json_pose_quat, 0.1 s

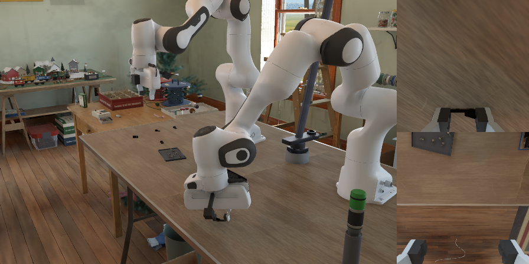R 585 -258 325, 0 0 -100, 0 100 0, 80. L 592 264 30, -13 8 -99, 66 -74 -15, 27. Camera 1202 1146 635, -50 -82 -30, -85 52 -2
{"right": {"position": [0.585, -0.258, 0.325], "rotation": [0.001, -0.002, 1.000, -0.002], "gripper": 0.080}, "left": {"position": [0.592, 0.264, 0.030], "rotation": [0.059, -0.931, -0.358, 0.049], "gripper": 0.027}}

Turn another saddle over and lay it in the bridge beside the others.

{"right": {"rotation": [0.000, -0.002, 1.000, -0.002]}, "left": {"position": [0.595, 0.267, 0.027], "rotation": [-0.024, -0.939, -0.303, 0.161], "gripper": 0.017}}
